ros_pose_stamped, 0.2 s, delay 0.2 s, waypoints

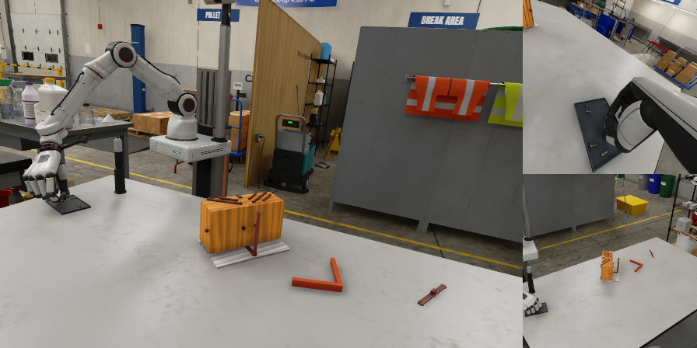R 682 62 16, -10 24 -97, 74 66 8, 0, tips 24 55 154, 26 76 156, 9 62 101, -14 58 90, -30 56 81. Base. Camera 1133 1188 503, -81 -51 -30, -55 83 10
pose: {position: {x: 0.6815, y: 0.0620, z: 0.0162}, orientation: {x: -0.400, y: -0.907, z: -0.088, w: 0.094}}
gripper: {position: 0.0000}
thumb: {thumb_x: 0.0239, thumb_y: 0.0547, thumb_z: 0.1544}
index: {index_x: 0.0263, index_y: 0.0761, index_z: 0.1565}
middle: {middle_x: 0.0094, middle_y: 0.0619, middle_z: 0.1005}
ring: {ring_x: -0.0137, ring_y: 0.0576, ring_z: 0.0895}
little: {little_x: -0.0304, little_y: 0.0561, little_z: 0.0811}
base: {forward: 0.0000, left: 0.0000, turn_left: 0.000}

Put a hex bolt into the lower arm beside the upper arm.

pose: {position: {x: 0.6675, y: 0.1008, z: 0.0362}, orientation: {x: -0.349, y: -0.929, z: -0.081, w: 0.090}}
thumb: {thumb_x: 0.0242, thumb_y: 0.0558, thumb_z: 0.1538}
index: {index_x: 0.0262, index_y: 0.0748, index_z: 0.1557}
middle: {middle_x: 0.0091, middle_y: 0.0617, middle_z: 0.1011}
ring: {ring_x: -0.0138, ring_y: 0.0571, ring_z: 0.0907}
little: {little_x: -0.0300, little_y: 0.0562, little_z: 0.0817}
base: {forward: 0.0001, left: -0.0006, turn_left: 0.000}
